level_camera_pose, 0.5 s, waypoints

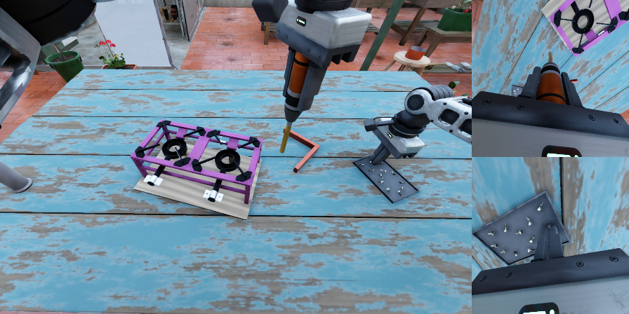R 427 451 368, 1 100 0, -12 0 99, 1. L 102 177 281, 1 100 0, -38 0 93, 34. Base. Head 0 50. Camera 466, 0 77 64, 100 0 0
R607613342501600500488500599001 L525544320501600500462500593034 B500500500 E500500

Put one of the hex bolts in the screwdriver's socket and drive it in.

R607613342501600499487501599000 L525544321500600501462499593024 E500498
